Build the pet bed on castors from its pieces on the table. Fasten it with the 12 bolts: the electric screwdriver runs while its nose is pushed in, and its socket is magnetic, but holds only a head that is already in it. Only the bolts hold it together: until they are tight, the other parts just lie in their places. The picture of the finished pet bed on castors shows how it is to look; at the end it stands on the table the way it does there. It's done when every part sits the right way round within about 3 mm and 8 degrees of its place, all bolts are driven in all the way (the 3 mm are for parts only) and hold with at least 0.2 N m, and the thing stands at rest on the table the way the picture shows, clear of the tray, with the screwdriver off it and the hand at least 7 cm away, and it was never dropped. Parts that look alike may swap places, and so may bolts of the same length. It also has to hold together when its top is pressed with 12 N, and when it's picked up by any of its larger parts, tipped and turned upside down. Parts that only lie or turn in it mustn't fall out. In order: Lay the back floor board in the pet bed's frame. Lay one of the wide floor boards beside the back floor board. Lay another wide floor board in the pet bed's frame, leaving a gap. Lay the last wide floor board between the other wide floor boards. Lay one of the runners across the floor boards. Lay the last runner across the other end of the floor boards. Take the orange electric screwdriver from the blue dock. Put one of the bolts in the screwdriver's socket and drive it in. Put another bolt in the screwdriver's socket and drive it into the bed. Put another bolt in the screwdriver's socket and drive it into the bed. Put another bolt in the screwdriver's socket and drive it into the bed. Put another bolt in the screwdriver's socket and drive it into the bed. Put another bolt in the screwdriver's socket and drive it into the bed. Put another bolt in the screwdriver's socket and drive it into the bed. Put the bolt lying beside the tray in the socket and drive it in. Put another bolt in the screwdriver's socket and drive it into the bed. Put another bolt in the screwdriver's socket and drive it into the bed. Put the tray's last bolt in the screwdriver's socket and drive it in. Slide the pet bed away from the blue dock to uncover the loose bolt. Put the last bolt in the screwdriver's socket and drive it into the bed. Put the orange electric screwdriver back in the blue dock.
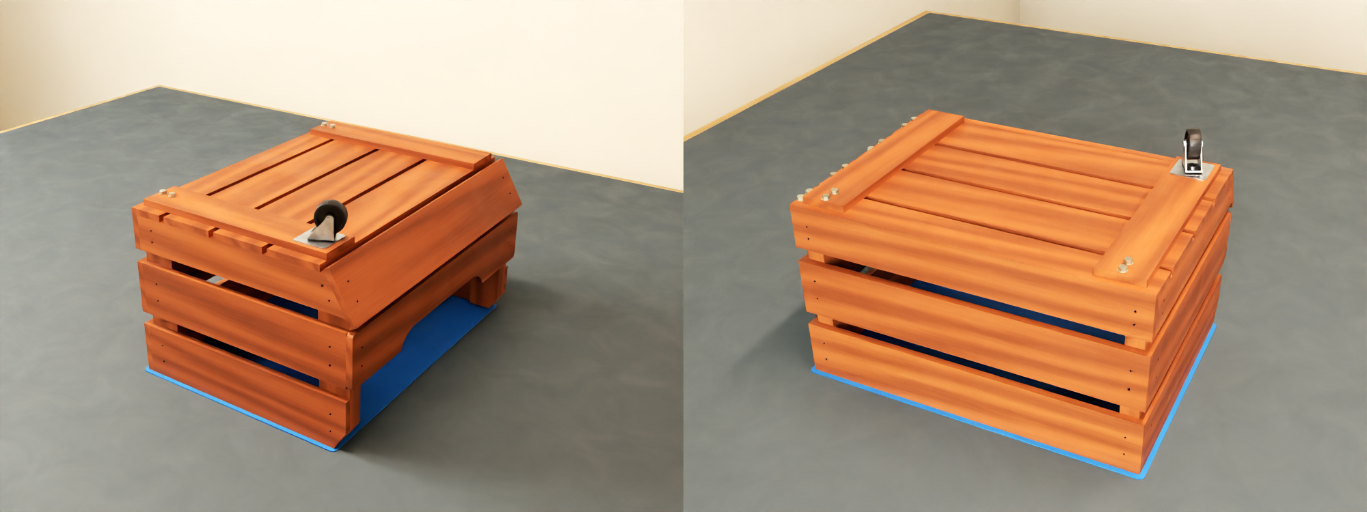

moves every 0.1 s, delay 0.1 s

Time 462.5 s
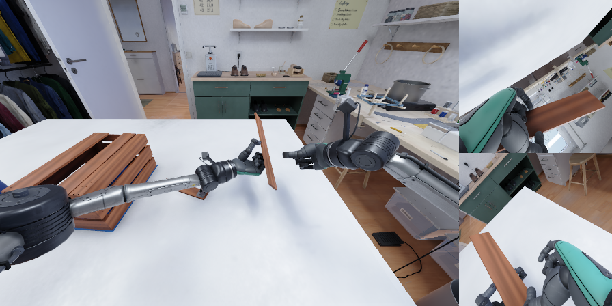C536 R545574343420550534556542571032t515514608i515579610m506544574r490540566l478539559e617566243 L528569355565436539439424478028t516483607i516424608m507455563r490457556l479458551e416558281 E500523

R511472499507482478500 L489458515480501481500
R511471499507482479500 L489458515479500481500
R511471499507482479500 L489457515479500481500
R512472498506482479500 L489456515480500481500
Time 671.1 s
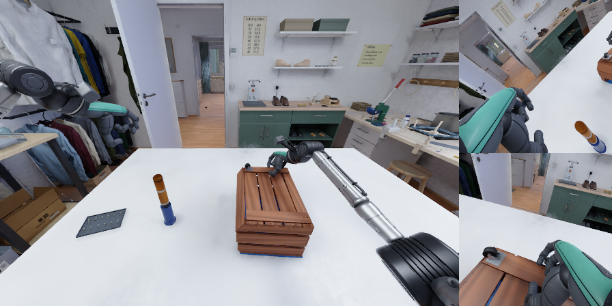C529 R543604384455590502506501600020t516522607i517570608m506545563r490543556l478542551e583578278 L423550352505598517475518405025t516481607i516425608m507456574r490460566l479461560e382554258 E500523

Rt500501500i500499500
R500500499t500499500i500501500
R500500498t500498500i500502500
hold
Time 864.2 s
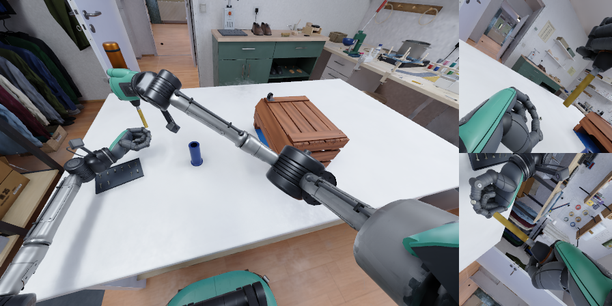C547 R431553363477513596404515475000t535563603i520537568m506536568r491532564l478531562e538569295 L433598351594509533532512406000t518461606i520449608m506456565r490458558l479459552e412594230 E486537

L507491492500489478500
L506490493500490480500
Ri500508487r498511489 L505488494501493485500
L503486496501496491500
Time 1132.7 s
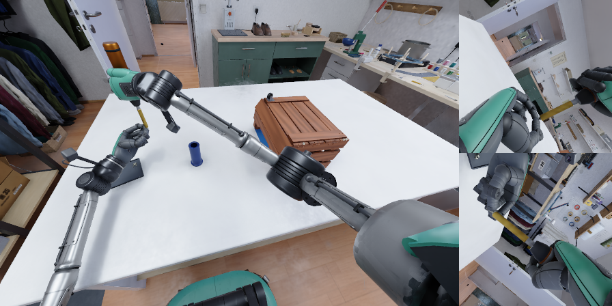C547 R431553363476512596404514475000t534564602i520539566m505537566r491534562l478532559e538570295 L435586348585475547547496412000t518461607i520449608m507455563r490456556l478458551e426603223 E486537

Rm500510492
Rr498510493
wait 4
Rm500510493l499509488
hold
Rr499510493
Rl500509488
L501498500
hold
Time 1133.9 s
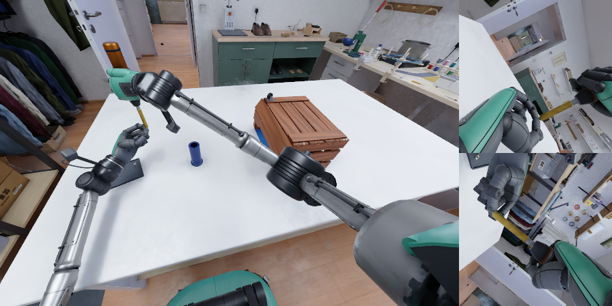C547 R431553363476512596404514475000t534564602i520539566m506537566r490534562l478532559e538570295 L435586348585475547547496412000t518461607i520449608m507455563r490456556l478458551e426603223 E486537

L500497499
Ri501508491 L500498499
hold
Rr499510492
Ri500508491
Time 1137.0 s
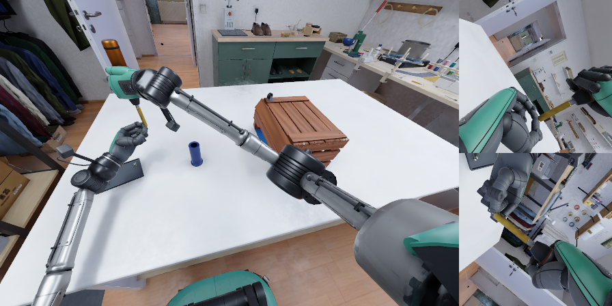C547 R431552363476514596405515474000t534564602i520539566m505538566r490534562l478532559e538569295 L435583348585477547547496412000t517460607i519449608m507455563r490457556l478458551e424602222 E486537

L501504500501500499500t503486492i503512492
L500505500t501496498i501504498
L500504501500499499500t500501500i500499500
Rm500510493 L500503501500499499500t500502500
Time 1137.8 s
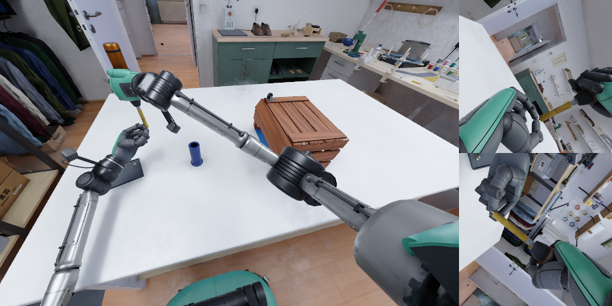C547 R431553363476512596404515475000t534564602i520539566m506538566r490534562l478532559e538570295 L435586348585476547548496412000t517464607i519446608m507455563r490457556l478458551e426603222 E486537

L500506500500500503500m500500507r500502507l501502506
L500506500501500504500i500499500m500500506r500500505l501501503
L500504500501500503500m500500502r500501503l501503504
L500502500m499500502r500500502l501501503
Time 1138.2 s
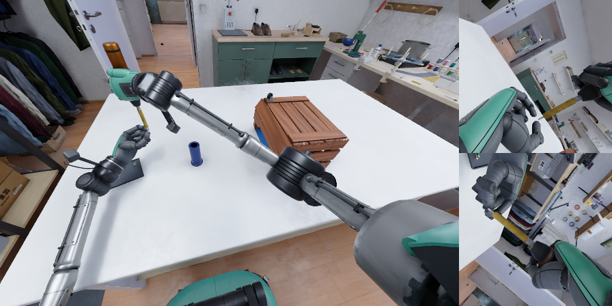C547 R431553363476512596404515475000t534564602i520539566m506538566r490534562l478532559e538570295 L435588348586480547548499412002t517465607i518441608m507456570r490459562l479460556e426603223 E486537

L500500499500500501500m499500502r500500502
Rr500510492 Lr500500502
Lm500500502r500500502l500500501
L501500500m500500502r500501501l500500501
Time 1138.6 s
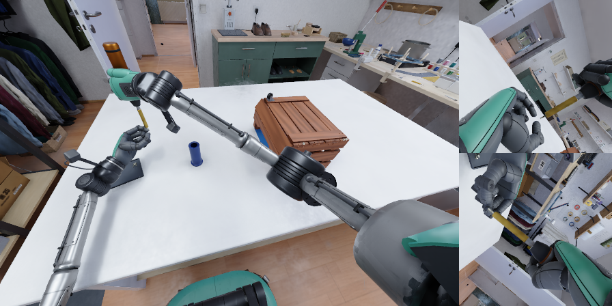C547 R431553363476512596404515475000t534564602i520539566m506538566r491534562l478532559e538570295 L435589348586481547548500412002t517465607i518441608m506456573r490459565l479461559e426603223 E486537

Lr500501501
Rr499510492l500507489
Lm500500501
hold
hold
Rr498510492
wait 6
Rr499510493
hold
hold
hold
hold
hold
Rl501507489
hold
hold
Rm499509492
Rr499510492
hold
hold
Ri501507490
Rm500510493
hold
hold
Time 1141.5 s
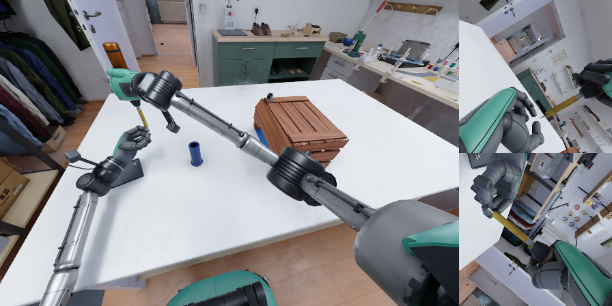C547 R431553363476512596404515475000t534564602i520539566m505537566r490534562l478532559e538570295 L435589348586481547548500412002t517465607i518441608m506457574r490460566l479461559e426603223 E486537

hold
hold
Rl500507489
hold
Ri500508491
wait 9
Rl501507489
hold
hold
hold
hold
hold
hold
hold
Rr498510493
hold
hold
hold
hold
Rr499510493
Rm500510493
R500497499 L500500499
R501495499 L499501499500501500500
R506495500497500500500l500507489 L495497499501504504500
R515498501494499500500 L490490500503507510500
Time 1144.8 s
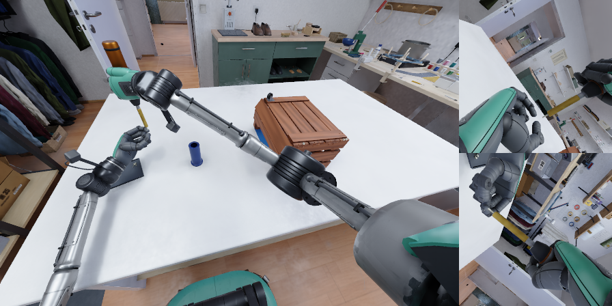C547 R432552363476513596404514474000t534564602i520539566m506538566r490534562l478532559e539569295 L435589348588482545546501411002t517465607i518441608m506457574r490460566l479461559e425602224 E486537

R526503502490497500500r499510492 L485481500505512517500
R538511503486495500500 L480475499507517522500
R545516504483495501500 L478480498507520526500
R548518505481495500500i501507491 L480495498507521528500
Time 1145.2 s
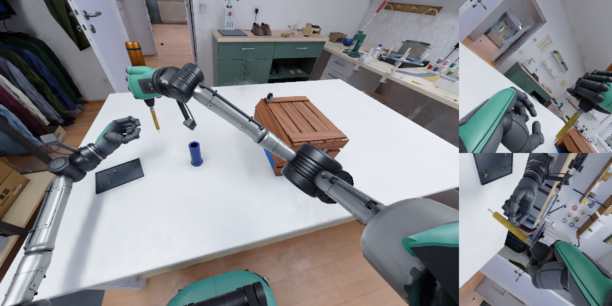C547 R446557364471529591406509467000t534564602i520539566m506538566r491534562l478532559e552570297 L427582347597507524522519404002t517465607i518441608m506457574r490460566l479461559e412593233 E486537

R548518505481495500500 L483510497508521528500
R548519504481494500500 L485519497508521528500
R548520504481494500500 L484522495508521528500
R548518505481495500500 L481522493508520528500
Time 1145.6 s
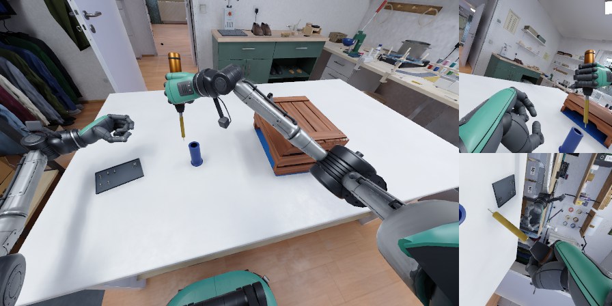C547 R465565365464551578409499459000t534564602i520539566m506538566r491534562l478532559e568569295 L420590345590544498483532407002t517465607i518441608m506457574r490460566l479461559e404578248 E486537

R548517504482495500500 L478521491508520528500
R548514502484494501500l501507489 L477521489507521528500
R549508498488493503500 L477521489507521528500
R549498492494492506500 L478521488508521528500
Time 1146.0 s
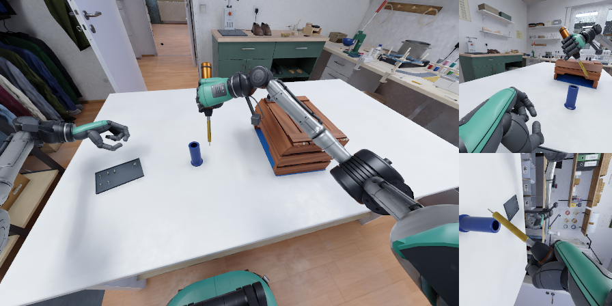C547 R485572365456565562413487453000t534564602i520539566m506538566r491534562l478532559e579570291 L410601340563576482445527421002t517465607i518441608m506457574r490460566l479461559e404561260 E486537

R549490486498491508500 L478520488508521528500
R548485483501491509500 L478521487508521528500
R547484483503491509500 L480521489507518525500
R546484483503491509500 L484522491505514519500
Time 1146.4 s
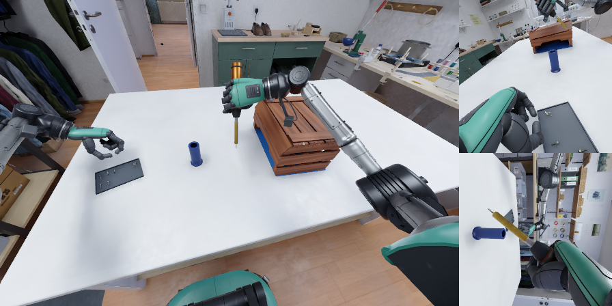C547 R504566359441557557422477442000t534564602i520539566m506538566r491534562l478532559e592572283 L399611335524595479418508443002t517465607i518441608m506457574r490460566l479461559e403557262 E486537

R546483483503491509500e525500479 L490517494503509512500
R547483483504492510500 L496511497502505506500
R547482483506494508500 L499505499
R545481482509497506500 L500501500
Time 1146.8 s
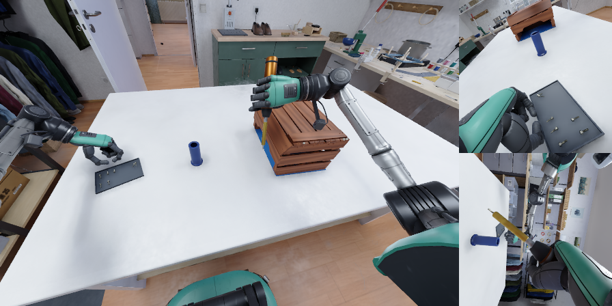C547 R523559351428544554432472432000t534564602i520539566m506538566r491534562l478532559e601572273 L396616334511597480413500451002t517465607i518441608m506457574r490460566l479461559e403559260 E486537

R542479481513500504500
R541479481515503502500
R537480483516505500500
R531483487517508498500e512503471
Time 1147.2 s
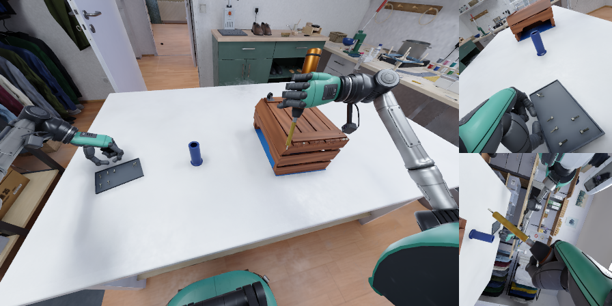C547 R539550344429528564431484430000t534564602i520539566m506538566r491534562l478532559e609573261 L396616334511597480413500451002t517465607i518441608m506457574r490460566l479461559e403559260 E486537

R523487492517512495500
R516490497517515492500
R511493499515515491500
R507497500512513493500
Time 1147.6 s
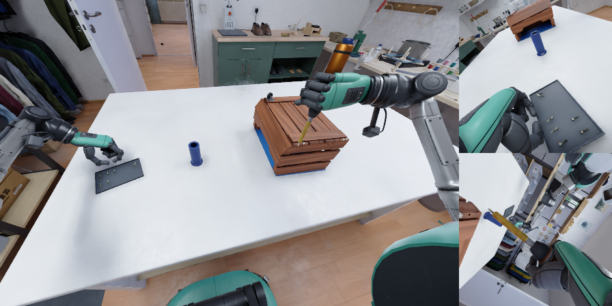C547 R548545343445516582418506443000t534564602i520539566m506538566r491534562l478532559e611576251 L396616334511597480413500451002t517465607i518441608m506457574r490460566l479461559e403559261 E486537

R504500500508508495500i500508490l500507489
R502502500503504497500
R501502500m499510492
hold
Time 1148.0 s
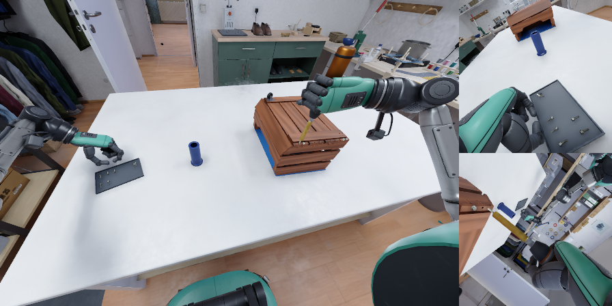C547 R549546344452512587414514451000t534564602i520539566m506538566r491534562l478532559e610578247 L396616334511597480413500451002t517465607i518441608m506457574r490460566l479461559e403559261 E486537

hold
R500499499
hold
hold
R500499499500500500500m500510493
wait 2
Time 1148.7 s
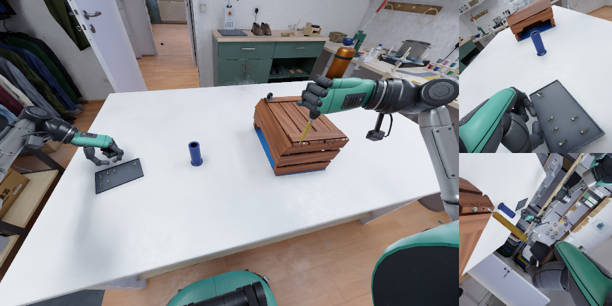C547 R549546344452512587414514451000t534564602i520539566m505538566r491534562l478532559e610579247 L396616334511597480413500451002t517465607i518441608m506457574r490460566l479461559e403559261 E486537

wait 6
Rr500510493
hold
hold
Ri501508491
hold
Rr499510492
Rl501508489
Rr498510492
hold
hold
hold
hold
Ri500508491l500507489
hold
hold
R500499500
R500500501
R500501502
R500502502
R501502502
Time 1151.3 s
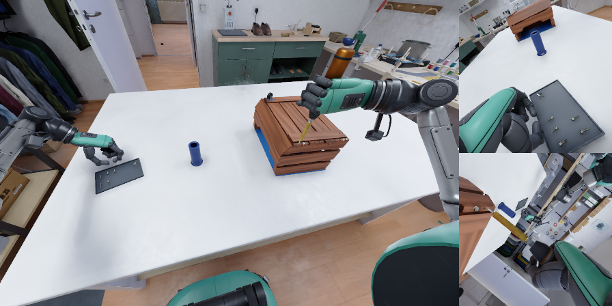C547 R549547344452512587414514451000t534564602i520539566m505538566r490534562l478532559e610579247 L396616334511597480413500451002t517465607i518441608m506457574r490460566l479461559e403559261 E486537

R500502501
R500502499
R500502499
hold
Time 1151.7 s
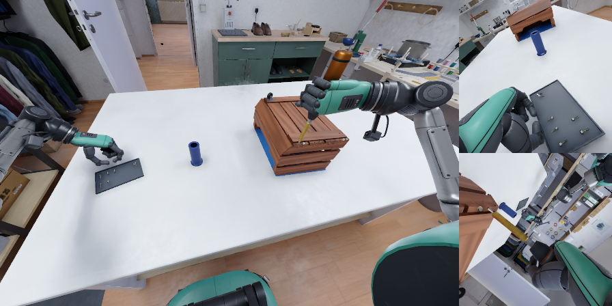C547 R549548345452512587414514451000t534564602i520539566m505538566r490534562l478532559e610579247 L396616334511597480413500451002t517465607i518441608m506457574r490460566l479461559e403559261 E486537

Rr499510493
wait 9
Rr499510492
hold
Ri501507490
hold
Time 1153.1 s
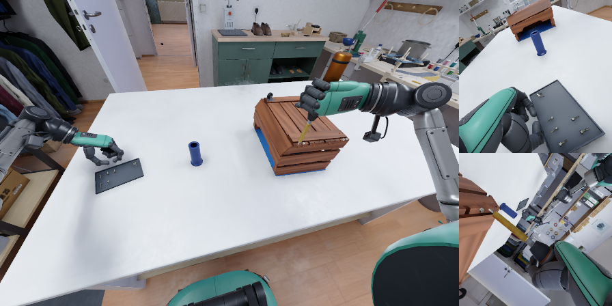C547 R549548345452512587414514451000t534564602i520539566m505537566r491534562l478532559e610579247 L396616334511597480413500451002t517465607i518441608m506457574r490460566l479461559e403559261 E486537

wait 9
Ri500508491
hold
hold
hold
R500500500 L501501498500498500500
Rl500507490 L502504495500496500500
R499501500 L502506491500494500500e486518476
R499502499 L503507488500492500500
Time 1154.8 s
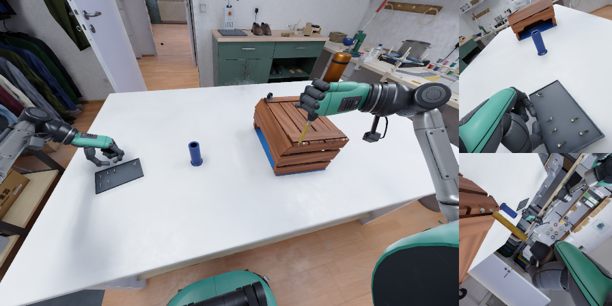C547 R549548345452512587414514451000t534564602i520539566m505538566r491534562l478532559e610579247 L397617333512597481415500447002t517465607i518441608m506457574r490460566l479461559e399564255 E486537

R500502499 L503508489500493500500
R500501500 L502507493500495499500
R500501501 L501506497
R500502501 L501506499
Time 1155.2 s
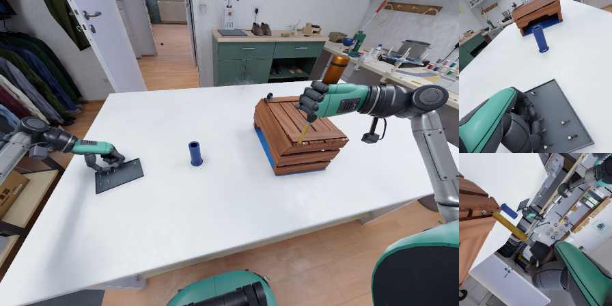C547 R549550345452512587414514451000t534564602i520539566m505538566r491534562l478532559e609580247 L398620329513597482420500440002t517465607i518441608m506457574r490460566l479461559e396569248 E486537

R499502501 L501504501
R499503501l501507489 L502502502
R500503501i501508491 L503501502
R500504501 L503501502
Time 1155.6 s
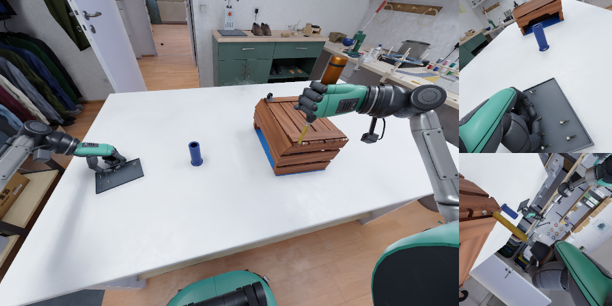C547 R549550345452513587414514451000t534564602i520539566m505538566r491534562l478532559e610579247 L399622330514597482420500440002t517465607i518441608m506457574r490460566l479461559e397569249 E486537

L503500503
L503500503t500499500
R500503501
L501500501
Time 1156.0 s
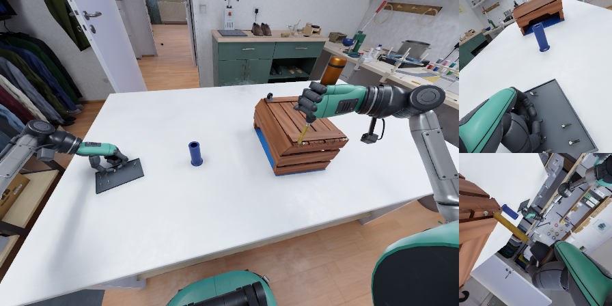C547 R549550345452513587414514451000t534564602i520539566m505537566r491534562l478532559e610579247 L400622331514597482420500440001t518465607i518441608m506457574r490460566l479461559e398569250 E486537

R499504501
hold
hold
hold
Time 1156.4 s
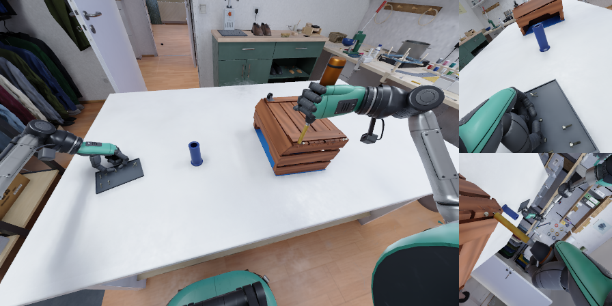C547 R549551346452513587414514451000t534564602i520539566m505538566r491534562l478532559e610579247 L400622331514597482420500440001t518464607i518441608m506457574r490460566l479461559e398569250 E486537

R500504501 Lt500500499
hold
R500504501 Lt500501500
hold
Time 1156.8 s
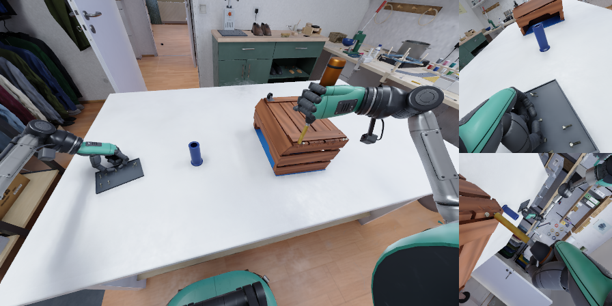C547 R549551346452513587414514451000t534564602i520539566m505538566r491534562l478532559e610579247 L400622331514597482420500440001t517464606i518441608m506457574r490460566l479461559e398569250 E486537

R500504501
R500505501
hold
Re499502496
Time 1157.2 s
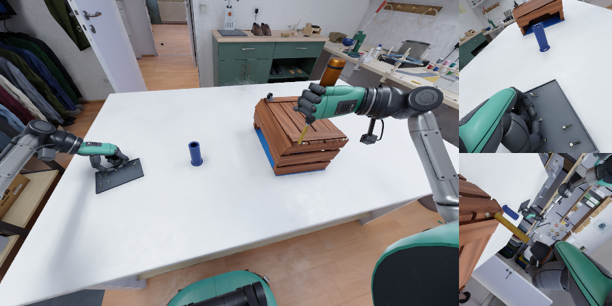C547 R549551346452513587414514451000t534564602i520539566m505538566r491534562l478532559e609580247 L400622331514597482420500440001t517465606i518441608m506457574r490460566l479461559e398569250 E486537

R500504501l500507489
R500504501
R499505501
hold
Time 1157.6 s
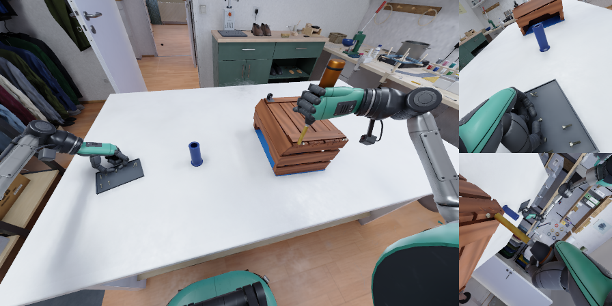C547 R549552346452513587414514451000t534564602i520539566m505538566r491534562l478532559e610579247 L400622331514597482420500440001t517465606i518441608m506457574r490460566l479461559e398569250 E486537

hold
R500505501l501507489
R500505501
hold
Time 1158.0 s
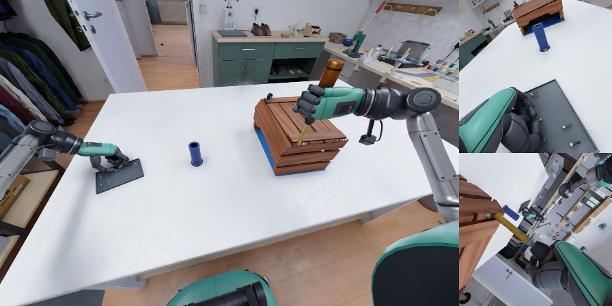C547 R549552346452514587414514451000t534564602i520539566m505537566r491534562l478532559e610579247 L400622331514597482420500440001t517465606i518441608m506457574r490460566l479461559e398569250 E486537

R499505501
hold
Rr498510493
R500505501
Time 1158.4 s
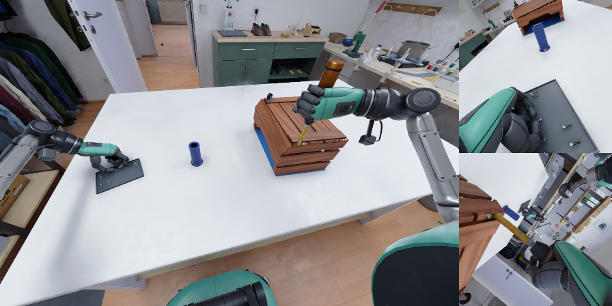C547 R549552346452514587414514451000t534564602i520539566m505537566r491534562l478532559e610579247 L400622331514597482420500440001t517465606i518441608m506457574r490460566l479461559e398569250 E486537

hold
hold
Rr499510493l499509488
hold
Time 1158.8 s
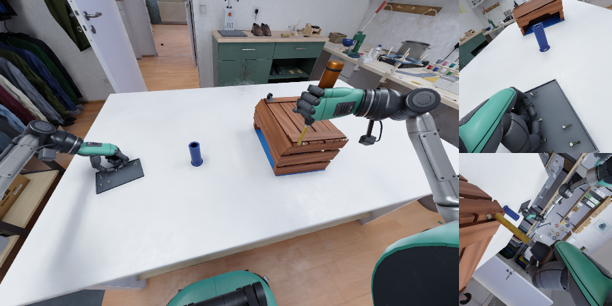C547 R549552346452514587414514451000t534564602i520539566m505538566r490534562l478532559e610579247 L400622331514597482420500440001t517465606i518441608m506457574r490460566l479461559e398569250 E486537

hold
hold
hold
Rr500510492l500509488
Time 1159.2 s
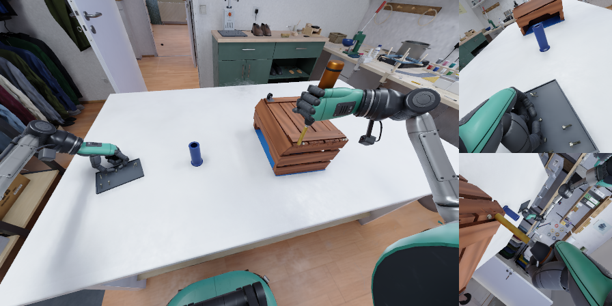C547 R549552346452514587414514450000t534564602i520539566m505538566r490534562l477532559e610579247 L400622331514597482420500440001t517465606i518441608m506457574r490460566l479461559e398569250 E486537

Rm500509492
hold
hold
hold
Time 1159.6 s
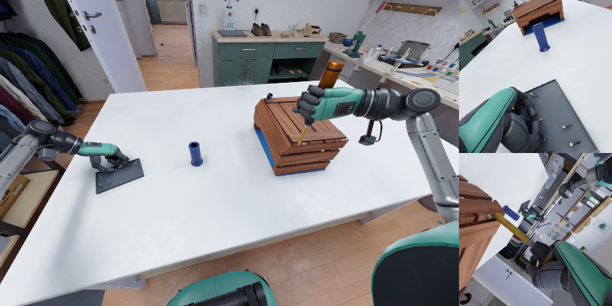C547 R549552346452514587414514450000t534564602i520539566m505537566r491534562l478532559e610579247 L400622331514597482420500440001t517465606i518441608m506457574r490460566l479461559e398569250 E486537

hold
L500501500
hold
hold
Rr499510492
Rm500510493
Li500501499
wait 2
Rl500510488 Lt500500501
hold
L500501501
Rr498510492 Lt500498500i500502500
L500501501t500496500i501504500
hold
L500500501i501505500
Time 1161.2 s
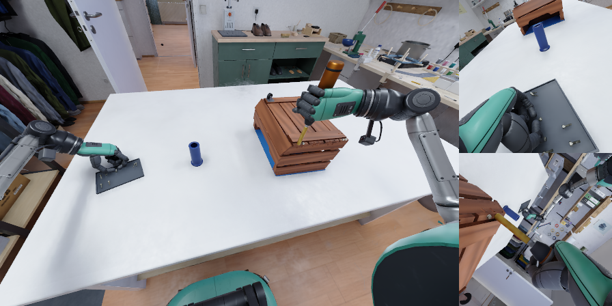C547 R549552346452514587414514451000t534564602i520539566m506538566r490534562l478532559e610579247 L400622331514597482420500440000t518462606i519444608m506457574r490460566l479461559e398569250 E486537

Lt500498500i500504500
Lt500497500i500504500
Lt500497500
Rr499510493 L500501500t500500499i500502499
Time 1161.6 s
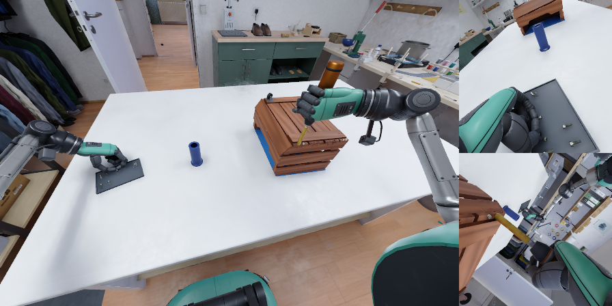C547 R549552346452514587414514451000t534564602i520539566m506538566r490534562l478532559e610579247 L400622331514597482420500440000t518460607i519447608m506456574r490460566l479461559e398569250 E486537

Lt500498497i501504497m500500497r500500497l500500498
hold
Lt500496498m500500497r500500497l501500497
Lm500500497r500500497
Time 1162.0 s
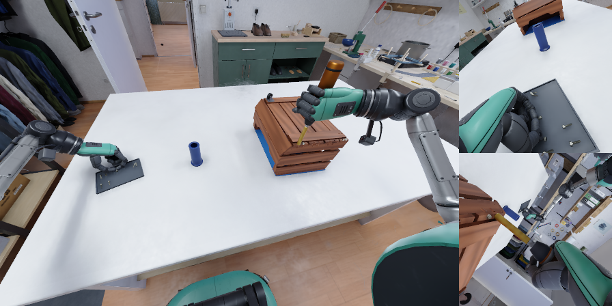C547 R549552346452514587414514451000t534564602i520539566m506538566r490534562l478532559e610579247 L400622331514597482420500440000t518461605i520448607m506456572r490460563l479461558e398569250 E486537

Rr500510492 Lm500500497r500500497l501500497
Ri500508490l500509487 Lm500500497r500500497
Lm500500497r500500497l500500498
Li500504498m500500497r500499498l500499498
